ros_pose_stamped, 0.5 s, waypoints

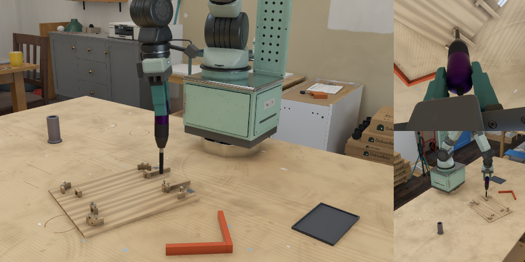R 385 28 226, -5 9 -99, -88 -48 0, 34. Camera 1094 614 485, -78 -53 -33, -57 82 2
pose: {position: {x: 0.3849, y: 0.0278, z: 0.2263}, orientation: {x: -0.858, y: 0.512, z: 0.045, w: 0.024}}
gripper: {position: 0.0344}

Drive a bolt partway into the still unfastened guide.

pose: {position: {x: 0.3817, y: 0.0332, z: 0.2159}, orientation: {x: -0.858, y: 0.512, z: 0.045, w: 0.024}}
gripper: {position: 0.0000}
